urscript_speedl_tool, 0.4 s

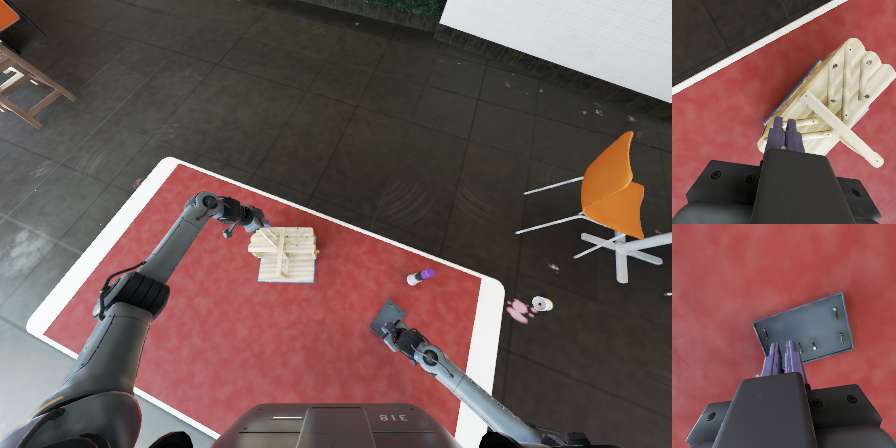R 206 999 -66, -15 98 16, 73 0 69, 10. L -286 850 331, 27 95 16, 50 0 -87, 6. Base. Head 0 69. Camera 1050, 0 93 36, 100 0 0

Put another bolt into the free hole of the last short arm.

speedl(in_tool([-0.001, 0.001, 0.004, 0.00, 0.00, 0.00]), a=5) # right
rq_move(228) # right
speedl(in_tool([0.000, 0.000, 0.002, 0.00, 0.00, 0.00]), a=5) # left
rq_move(255) # left
set_base([0.000, 0.000, 0.000])
set_head([0.00, 0.00])
